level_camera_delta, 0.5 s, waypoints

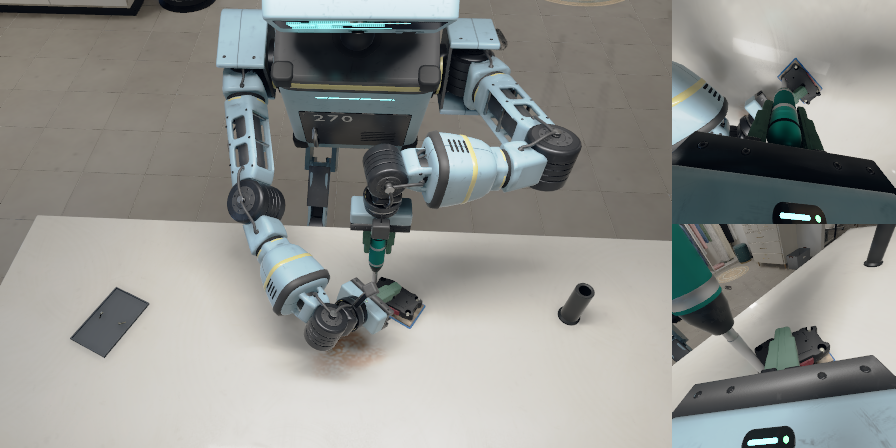R 121 1004 637, 70 34 63, 67 0 -75, 0. L 79 870 652, 0 100 -2, 100 0 -6, 32. Base. Camera 1073, 0 78 63, 100 0 0

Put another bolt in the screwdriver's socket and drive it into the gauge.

R500500500 L500501499500500500468 B500500500
